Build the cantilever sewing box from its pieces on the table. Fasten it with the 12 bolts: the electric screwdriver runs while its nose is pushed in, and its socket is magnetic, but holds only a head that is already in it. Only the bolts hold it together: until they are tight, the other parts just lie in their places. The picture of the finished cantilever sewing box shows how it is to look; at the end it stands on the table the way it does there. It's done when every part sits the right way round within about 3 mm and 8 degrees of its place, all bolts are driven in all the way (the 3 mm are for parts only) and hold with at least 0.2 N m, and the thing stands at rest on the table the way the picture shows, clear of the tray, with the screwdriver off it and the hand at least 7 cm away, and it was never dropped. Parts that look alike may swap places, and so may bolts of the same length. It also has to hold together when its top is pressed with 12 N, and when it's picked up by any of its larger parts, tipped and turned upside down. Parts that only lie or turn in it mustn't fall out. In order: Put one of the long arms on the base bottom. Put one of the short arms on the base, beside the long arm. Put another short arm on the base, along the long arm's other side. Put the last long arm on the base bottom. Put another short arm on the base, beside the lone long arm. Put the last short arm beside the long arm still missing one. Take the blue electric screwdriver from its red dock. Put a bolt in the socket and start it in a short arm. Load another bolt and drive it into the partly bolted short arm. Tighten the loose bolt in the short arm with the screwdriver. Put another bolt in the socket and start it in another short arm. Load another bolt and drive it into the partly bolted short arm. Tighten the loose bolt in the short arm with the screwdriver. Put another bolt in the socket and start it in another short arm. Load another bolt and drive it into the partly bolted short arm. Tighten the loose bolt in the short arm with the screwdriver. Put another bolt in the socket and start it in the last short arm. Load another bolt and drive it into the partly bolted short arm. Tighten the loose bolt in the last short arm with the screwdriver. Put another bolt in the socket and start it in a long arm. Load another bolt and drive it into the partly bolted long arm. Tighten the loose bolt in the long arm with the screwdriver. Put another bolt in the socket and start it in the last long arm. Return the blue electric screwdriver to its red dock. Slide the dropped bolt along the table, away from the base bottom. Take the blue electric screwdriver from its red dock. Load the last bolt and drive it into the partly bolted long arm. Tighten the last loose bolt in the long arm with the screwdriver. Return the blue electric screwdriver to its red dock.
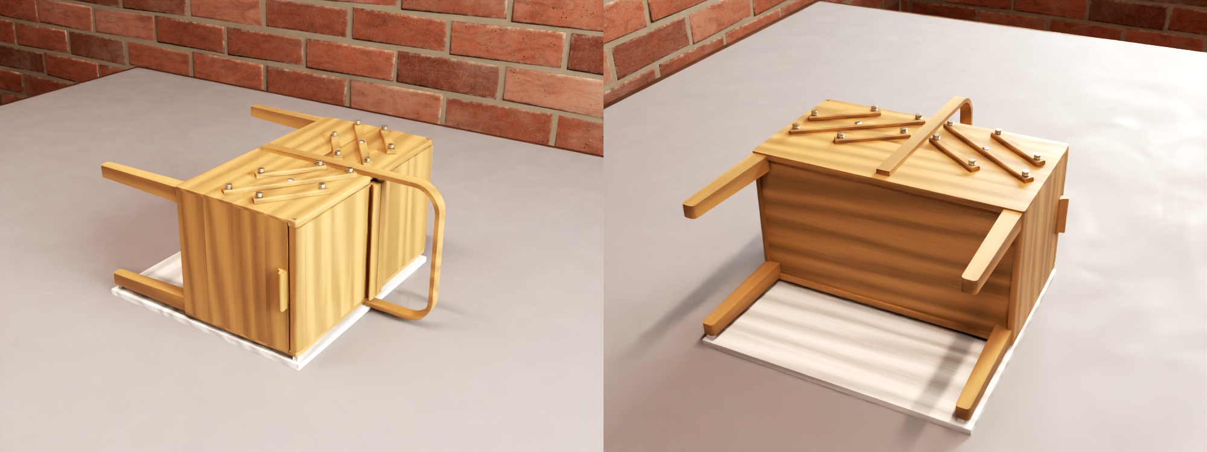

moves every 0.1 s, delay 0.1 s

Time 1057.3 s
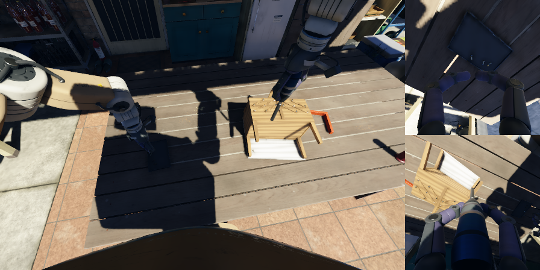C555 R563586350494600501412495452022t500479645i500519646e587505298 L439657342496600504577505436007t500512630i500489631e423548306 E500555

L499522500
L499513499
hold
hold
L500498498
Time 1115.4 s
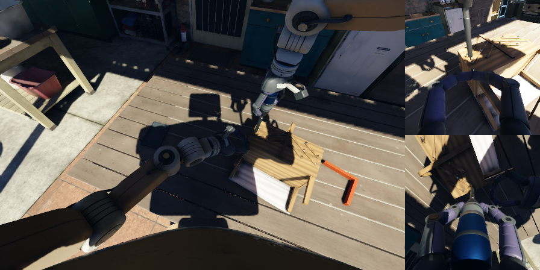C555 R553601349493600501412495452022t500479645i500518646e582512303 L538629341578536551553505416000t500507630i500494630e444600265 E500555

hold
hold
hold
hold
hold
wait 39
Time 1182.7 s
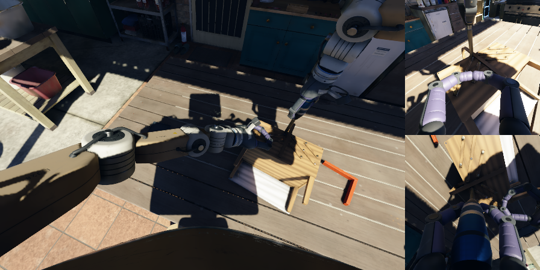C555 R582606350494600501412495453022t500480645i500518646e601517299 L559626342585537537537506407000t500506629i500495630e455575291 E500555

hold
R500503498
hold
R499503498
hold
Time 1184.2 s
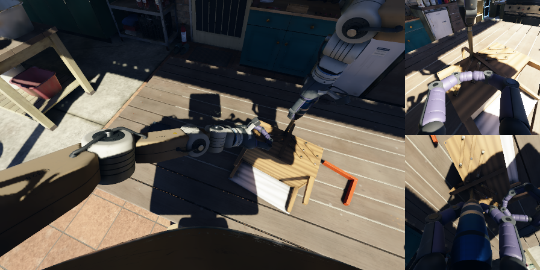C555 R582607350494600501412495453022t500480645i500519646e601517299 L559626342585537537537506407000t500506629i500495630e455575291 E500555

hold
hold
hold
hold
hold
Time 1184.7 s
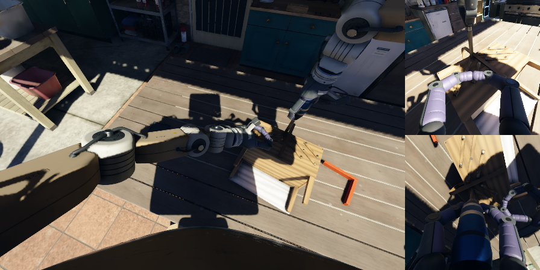C555 R582607350494600501412495452022t500480645i500519646e601518299 L559626342585537537537506407000t500506629i500495630e455575291 E500555

R499501498
R499499498
R499498498
R499498498
hold
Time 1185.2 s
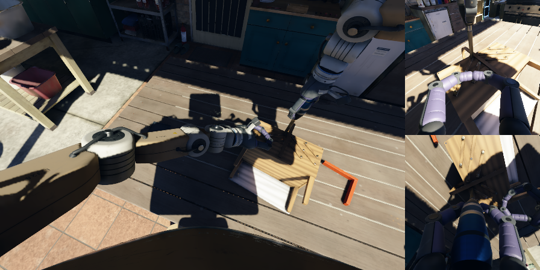C555 R582606350494600501412495453022t500480645i500519646e601517298 L559626342585537537537505407000t500506629i500495630e455575291 E500555

hold
hold
hold
hold
hold
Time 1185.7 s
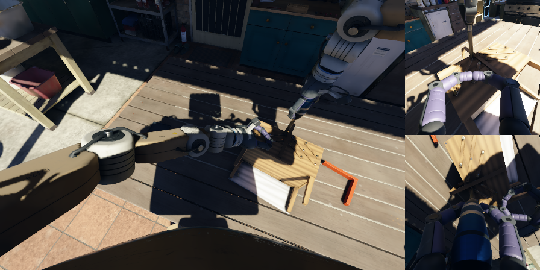C555 R582606350494600501412495453022t500480645i500519646e601517298 L559626342585537537537506407000t500506629i500495630e455575291 E500555

hold
hold
hold
hold
hold
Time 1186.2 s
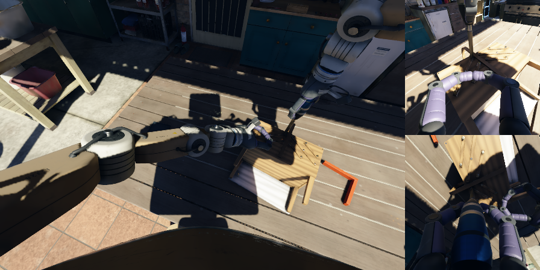C555 R582606350494600501412495453022t500480645i500519646e601517298 L559626342585537537537506407000t500506629i500495630e455575291 E500555

hold
hold
hold
hold
hold
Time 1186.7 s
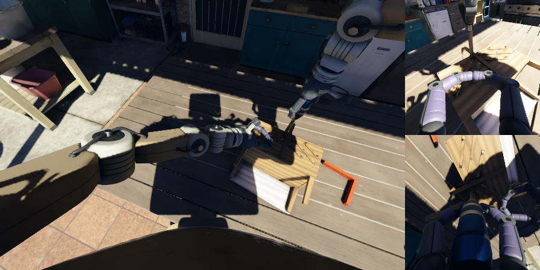C555 R582606350494600501412495453022t500480645i500519646e601517298 L559626342585537537537506407000t500506629i500495630e455575291 E500555

hold
hold
hold
hold
hold
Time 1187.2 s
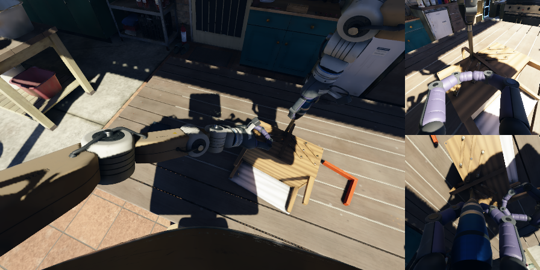C555 R582606350494600501412495453022t500480645i500519646e601517298 L559626342585537537537506407000t500506629i500495630e455575291 E500555

hold
hold
hold
hold
hold
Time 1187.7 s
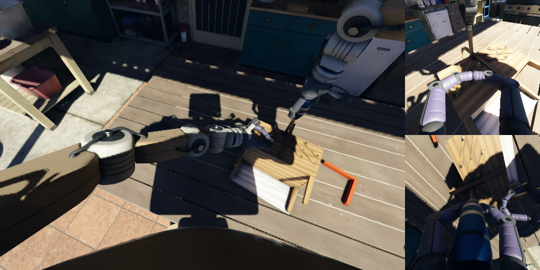C555 R582606350494600501412495453022t500480645i500519646e601517298 L559626342585537537537506407000t500506629i500495630e455575291 E500555

hold
hold
hold
hold
hold
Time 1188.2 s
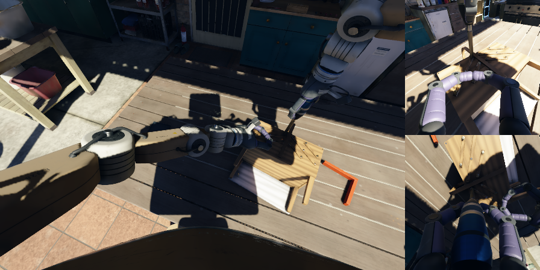C555 R582606350494600501412495453022t500480645i500519646e601517298 L559626342585537537537506407000t500506629i500495630e455575291 E500555

hold
hold
hold
hold
hold
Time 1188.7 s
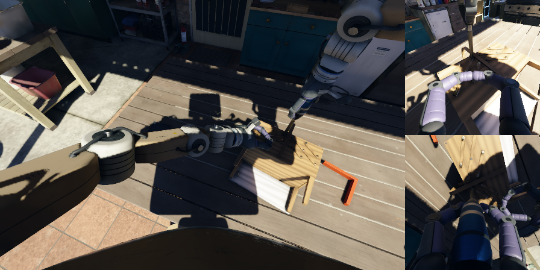C555 R582606350494600501412495453022t500480645i500519646e601517298 L559626342585537537537506407000t500506629i500495630e455575291 E500555

hold
Ri500469484
hold
hold
hold
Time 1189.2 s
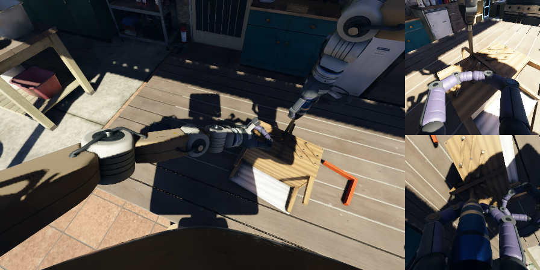C555 R582606350494600501412495453022t500480645i500519646e601517298 L559626342585537537537506407000t500506629i500495630e455575291 E500555

hold
L493499496
L486500493
L489501493500498500500
L500502495500494500500e502511493
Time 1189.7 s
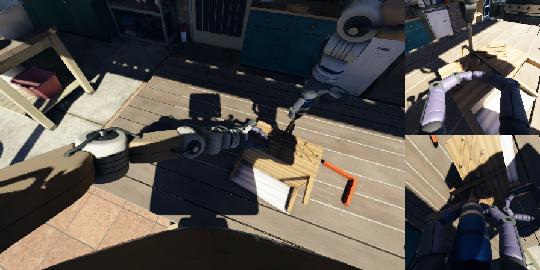C555 R582606350494600501412495453022t500480645i500519646e601517298 L556627341585537537538506408000t500506629i500495630e451576292 E500555

L509502497500493500500
R499499498 L508502498
hold
hold
L498498499
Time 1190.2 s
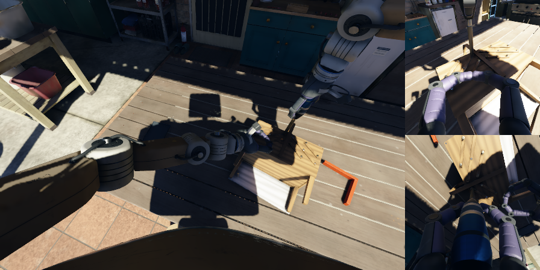C555 R582606350494600501412495453022t500480645i500519646e601517298 L559628340582537543544505410000t500506629i500495630e453579289 E500555

hold
hold
hold
hold
hold
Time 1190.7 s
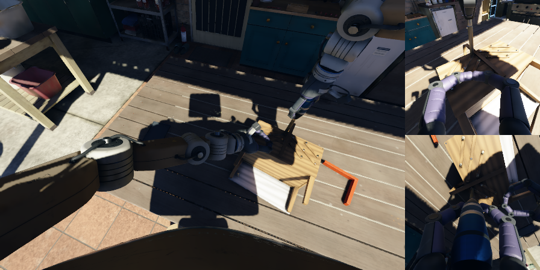C555 R582606350494600501412495453022t500480645i500518646e601517298 L559628340582537543544505410000t500506629i500495630e453579289 E500555

hold
hold
hold
hold
hold
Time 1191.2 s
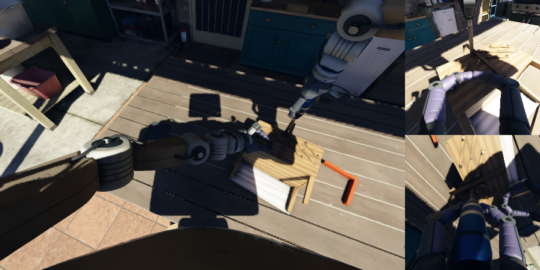C555 R582606350494600501412495453022t500480645i500518646e601517298 L559628340582537543544505410000t500506629i500495630e453579289 E500555

hold
hold
hold
hold
hold
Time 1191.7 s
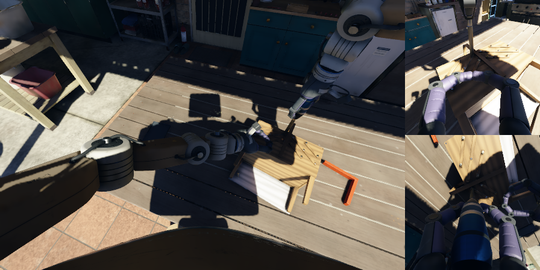C555 R582606350494600501412495453022t500480645i500518646e601517298 L559628340582537543544505410000t500506629i500495630e453579289 E500555

hold
hold
hold
hold
hold
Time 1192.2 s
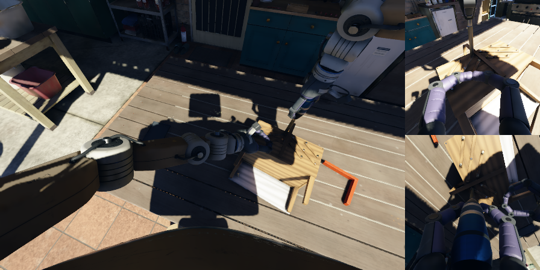C555 R582606350494600501412495453022t500480645i500518646e601517298 L559628340582537543544505410000t500506629i500495630e453579289 E500555

hold
hold
hold
hold
hold
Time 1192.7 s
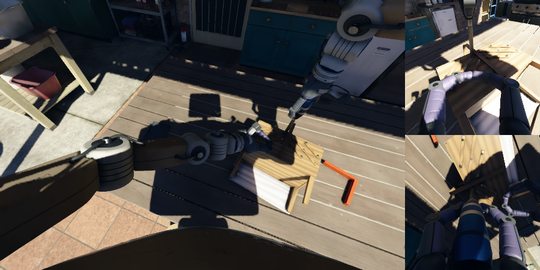C555 R582606350494600501412495453022t500480645i500518646e601517298 L559628340582537543544505410000t500506629i500495630e453579289 E500555

hold
hold
hold
hold
hold
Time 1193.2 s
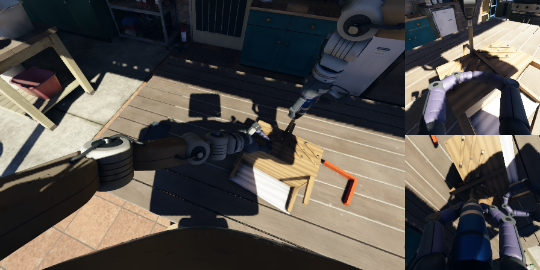C555 R582606350494600501412495453022t500480645i500518646e601517298 L559628340582537543544505410000t500506629i500495630e453579289 E500555

hold
hold
hold
hold
hold
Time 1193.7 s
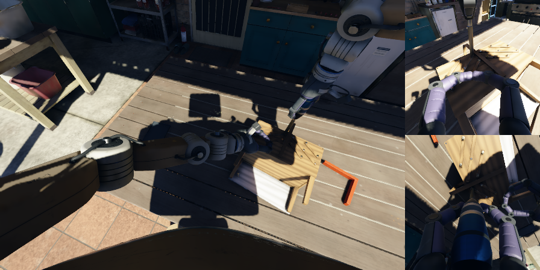C555 R582606350494600501412495453022t500480645i500518646e601517298 L559628340582537543544505410000t500506629i500495630e453579289 E500555

hold
hold
hold
hold
hold
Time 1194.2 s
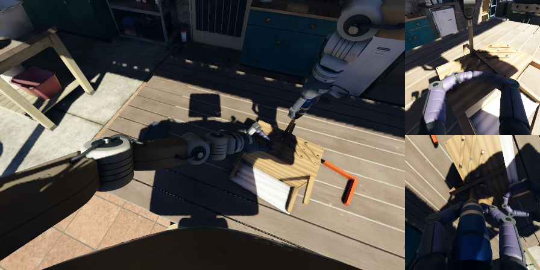C555 R582606350494600501412495453022t500480645i500518646e601517298 L559628340582537543544505410000t500506629i500495630e453579289 E500555

hold
hold
hold
hold
hold
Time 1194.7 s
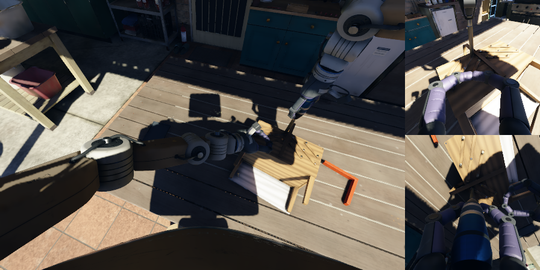C555 R582606350494600501412495453022t500480645i500518646e601517298 L559628340582537543544505410000t500506629i500495630e453579289 E500555

hold
hold
hold
hold
hold
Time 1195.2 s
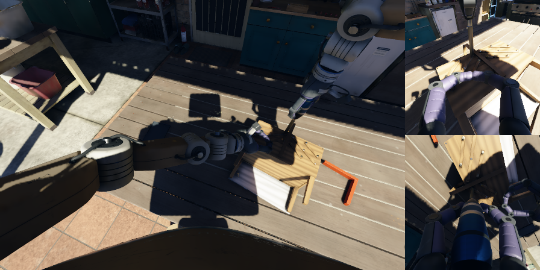C555 R582606350494600501412495453022t500480645i500518646e601517298 L559628340582537543544505410000t500506629i500495630e453579289 E500555

hold
hold
hold
hold
hold
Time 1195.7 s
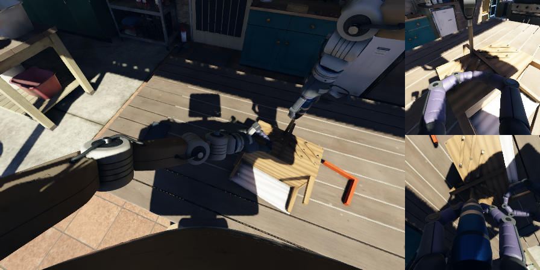C555 R582606350494600501412495453022t500480645i500518646e601517298 L559628340582537543544505410000t500506629i500495630e453579289 E500555

hold
hold
hold
hold
hold
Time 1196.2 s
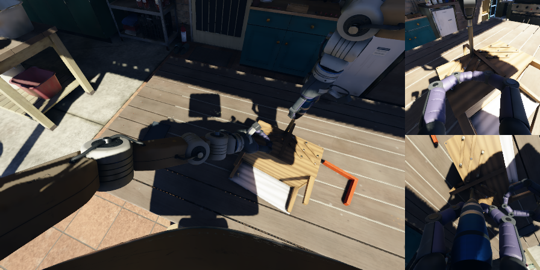C555 R582606350494600501412495453022t500480645i500518646e601517298 L559628340582537543544505410000t500506629i500495630e453579289 E500555

hold
hold
hold
L498498499
R499496498 L493498499500499500500
